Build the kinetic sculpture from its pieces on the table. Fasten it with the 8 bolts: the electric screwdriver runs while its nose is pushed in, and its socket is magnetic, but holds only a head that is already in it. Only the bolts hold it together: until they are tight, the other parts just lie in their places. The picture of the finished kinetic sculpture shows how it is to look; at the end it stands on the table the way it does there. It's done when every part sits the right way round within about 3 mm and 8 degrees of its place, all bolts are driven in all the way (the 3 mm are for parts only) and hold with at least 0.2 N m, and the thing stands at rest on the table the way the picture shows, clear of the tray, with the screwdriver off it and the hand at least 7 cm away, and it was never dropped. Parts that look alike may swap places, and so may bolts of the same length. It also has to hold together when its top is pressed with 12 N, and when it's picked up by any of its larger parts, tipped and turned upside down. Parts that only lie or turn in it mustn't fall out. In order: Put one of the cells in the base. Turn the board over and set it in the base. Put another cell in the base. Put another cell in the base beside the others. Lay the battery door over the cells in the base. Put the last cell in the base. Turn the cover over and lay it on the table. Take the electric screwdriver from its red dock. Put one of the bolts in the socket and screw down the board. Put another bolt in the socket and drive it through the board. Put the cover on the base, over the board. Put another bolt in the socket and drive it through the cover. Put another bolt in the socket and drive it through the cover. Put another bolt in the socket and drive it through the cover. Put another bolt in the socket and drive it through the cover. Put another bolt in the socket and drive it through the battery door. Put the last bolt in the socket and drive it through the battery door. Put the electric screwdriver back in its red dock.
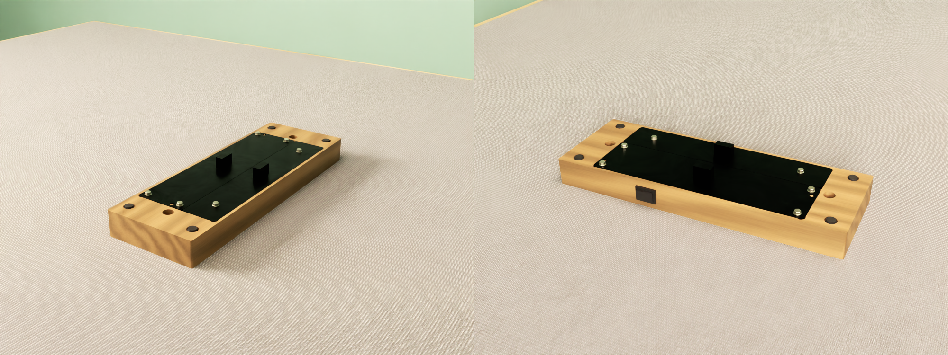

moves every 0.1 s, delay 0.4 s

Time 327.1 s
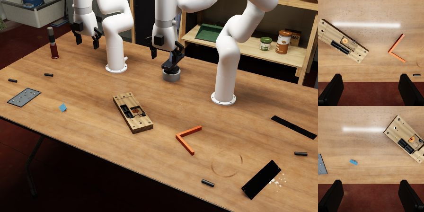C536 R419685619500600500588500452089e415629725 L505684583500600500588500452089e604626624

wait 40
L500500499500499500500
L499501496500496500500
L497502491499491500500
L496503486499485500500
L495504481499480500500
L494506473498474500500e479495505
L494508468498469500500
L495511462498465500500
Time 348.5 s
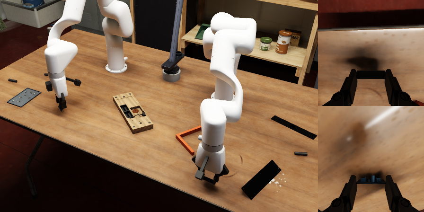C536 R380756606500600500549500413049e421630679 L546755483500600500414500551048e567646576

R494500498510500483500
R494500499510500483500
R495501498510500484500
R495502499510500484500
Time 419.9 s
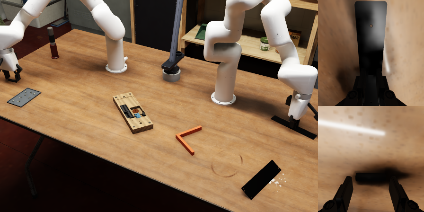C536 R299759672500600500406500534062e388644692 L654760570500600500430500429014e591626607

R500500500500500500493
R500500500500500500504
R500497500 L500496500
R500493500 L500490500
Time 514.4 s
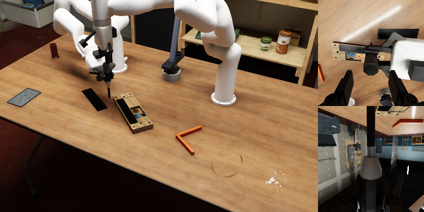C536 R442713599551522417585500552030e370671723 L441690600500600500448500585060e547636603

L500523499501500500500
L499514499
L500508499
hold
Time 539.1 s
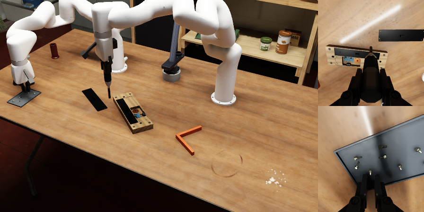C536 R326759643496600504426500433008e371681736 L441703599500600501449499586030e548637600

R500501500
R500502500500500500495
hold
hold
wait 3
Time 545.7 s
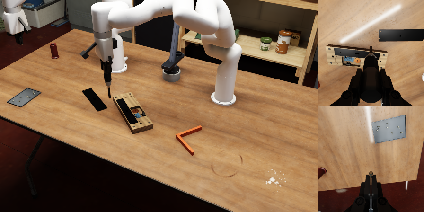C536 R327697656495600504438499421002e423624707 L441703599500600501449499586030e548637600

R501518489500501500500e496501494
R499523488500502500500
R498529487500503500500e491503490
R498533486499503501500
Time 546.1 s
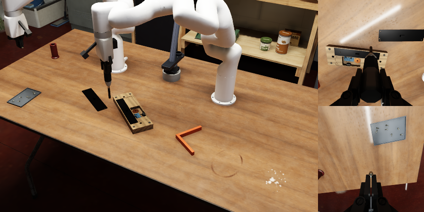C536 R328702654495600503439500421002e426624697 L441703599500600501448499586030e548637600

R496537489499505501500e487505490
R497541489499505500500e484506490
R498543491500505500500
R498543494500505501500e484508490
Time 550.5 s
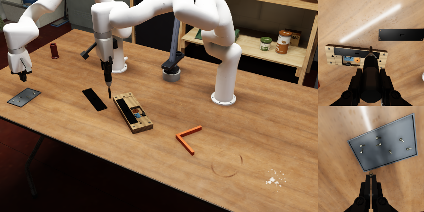C536 R326743643496600504426500433002e411632684 L441703599500600501449499586030e548635606

L500484501e497500508
L500493500
hold
hold
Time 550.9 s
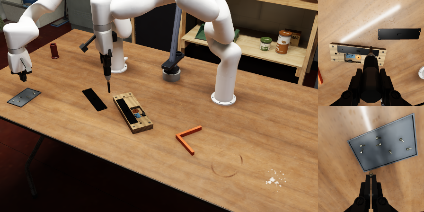C536 R326743643496600504426500433002e411632684 L441693599500600501449499586030e547633615

hold
hold
hold
hold
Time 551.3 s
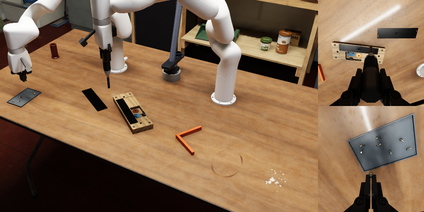C536 R326743643496600504426500433002e411632684 L441689600500600501448499586030e546633617

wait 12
R501497500 L501497498500501500500
R502490500 L503494495500502501500
R510483497499500499500 L504491491502507503500
R526481491498499497500 L503490490505517507500
R541483485496498494500 L504491489506525511500
R548485481493498491500 L505489489506529514500
R550488482491498488500 L505488489505530516500
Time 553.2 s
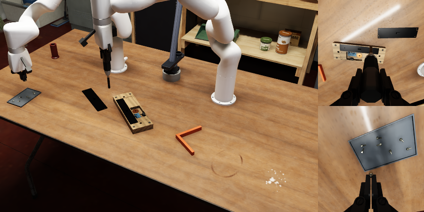C536 R327741643496600504426500433002e412631685 L442688599500600501450499587030e547633617

R551491481490498487500 L504490490504529516500
R553491480489498487500 L504490488502529517500
R552492481489498487500 L503489488501527517500
R553492480489497487500 L502493489501520514500
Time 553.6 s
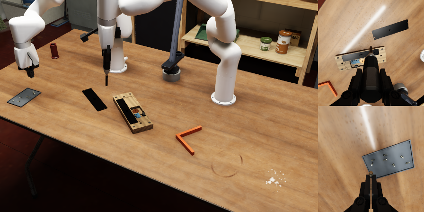C536 R341733637503600498427501431002e420627691 L443684594487599511481487597030e554629616

R555492478489497487500 L501501492500511508500
R552493479489498488500 L499506497500503502500
R553493479489498488500 L499504500
R554493479488498488500
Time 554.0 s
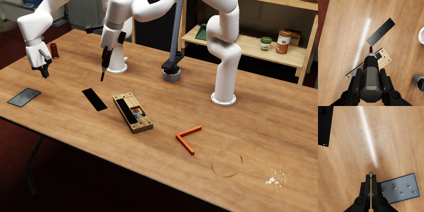C536 R363730629521596483430503429002e426624697 L445680590471593523526484595030e561627616

R553493481488498488500
R553494481488498487500
R551494479488498488500
R551494478489498489500
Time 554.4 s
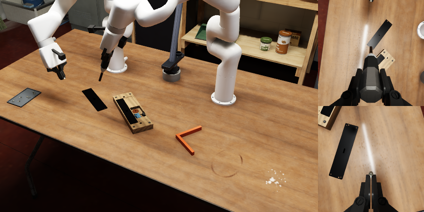C536 R386726620538587470433503426002e432623702 L445681588468591527536486592030e562627616

R548495479491499491500
R538499484494500494500
R528504488
R516506493
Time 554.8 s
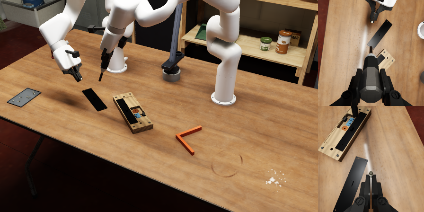C536 R408724611553574458436501423002e435623705 L445681588468591526536486592030e562627616

hold
hold
hold
R500500500
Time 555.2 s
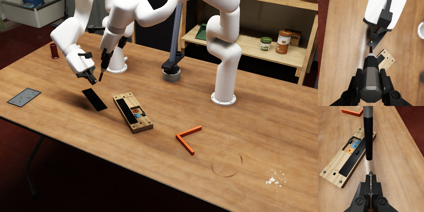C536 R425723604560564452437500422002e436623705 L445681588468591526536486592030e562627616

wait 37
L499501501
L497503502
L496505503
L496504503
L498502502
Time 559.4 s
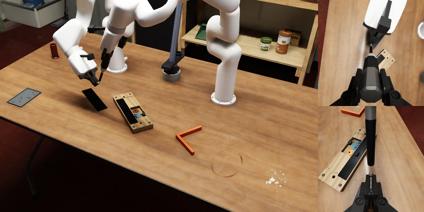C536 R426724603559564452437500422002e436623705 L445681588468591526536486592030e562627616

L499502502
L499502501
L499501501
L500501501
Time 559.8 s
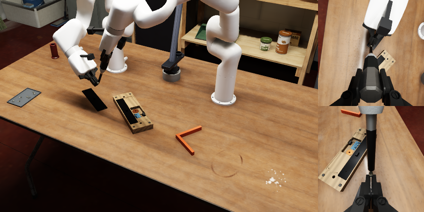C536 R426724603559564452437500422002e436623705 L443683589468591526536486592030e561627615

L500501501
L500501500502496499500
L499501500504490497500
L499501500506485496500
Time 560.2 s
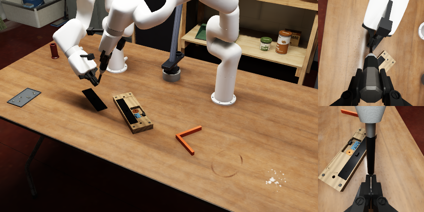C536 R426724603559564452437500422002e436623705 L443684589468591526536486592030e561627615

L500501500506483495500
L500500500506483495500
L500500500506483495500
R500498500499500499500 L499500500506483495500
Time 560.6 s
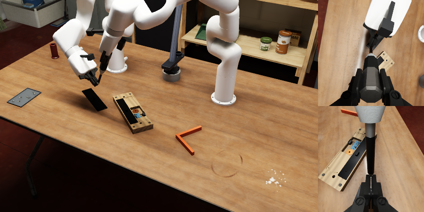C536 R426724603559565452437500422002e436623705 L443685589467591527529483594030e561627615

L500501500506483495500
L500501500506483495500
R500499499 L500501500506483495500
L500501500506483495500
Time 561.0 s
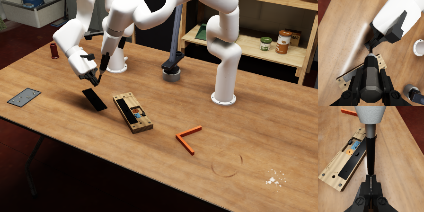C536 R426724603559565452437500422002e436623705 L443685589468591526503473596030e561627616

L500501500506483495500
L500501500506483495500
L500500501506483495500
L500499501506484495500
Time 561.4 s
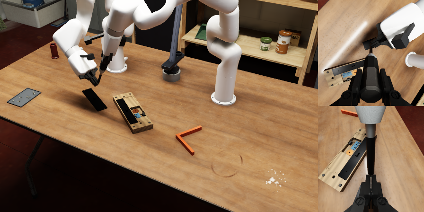C536 R426724603560564452437500422002e436623704 L443685589467591527477465591030e561627616

L500500500507484495500
L500500500506487496500
L500500500503494498500
hold
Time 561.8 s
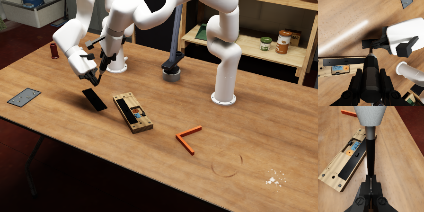C536 R426724603560564452437500422002e436623704 L443685589467591526452460578030e561627616

hold
hold
hold
hold
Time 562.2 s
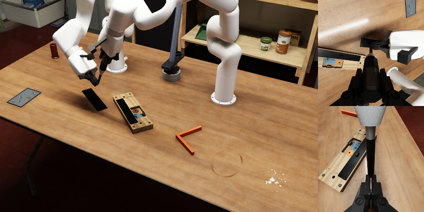C536 R426724603560564452437500422002e436623704 L443685589467591526437458566030e561627616

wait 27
L500499500
L501498500
hold
L500498500
hold
hold
hold
hold
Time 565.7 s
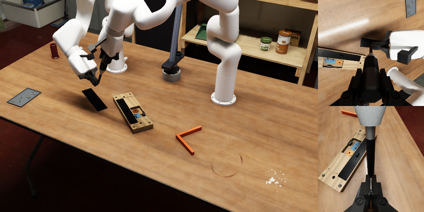C536 R426724603560564452437500422002e436623705 L443685589467591526437458566030e561627616

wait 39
L500499499501499500500
L500499499503493498500
L501499499505486496500
L501499500506483495500
L501499500506483495500
L500500500506483495500
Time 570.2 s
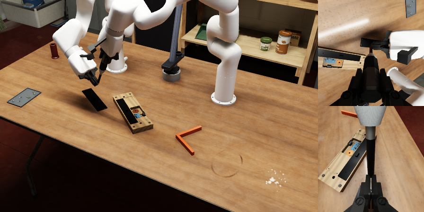C536 R426724603560564451437500422002e436623705 L443685589467591526437458566030e561627616

L500500500506483495500
L500500500507483495500
L500499499507483495500
L500499499507483495500
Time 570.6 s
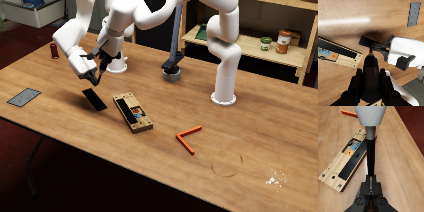C536 R426724603560564451437500422002e436623704 L443685589467591526422458546030e561627616

L501499500506483495500
L501499500506482495500
L501499500506483495500
L500500500506483495500
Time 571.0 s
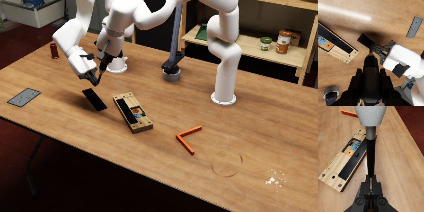C536 R426724603560564452437500422002e436623704 L443685588467591527410462521030e561627616

L500500501506483495500
L500500501506483495500
L500499501506485496500
L500499500504490498500
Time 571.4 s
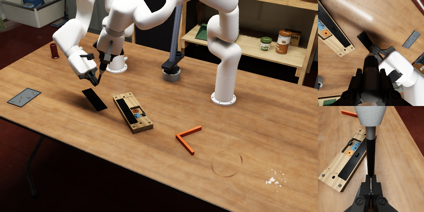C536 R426724603560564452437500422002e436623704 L443685588467591526405468494030e561627616

L501498501
hold
hold
hold
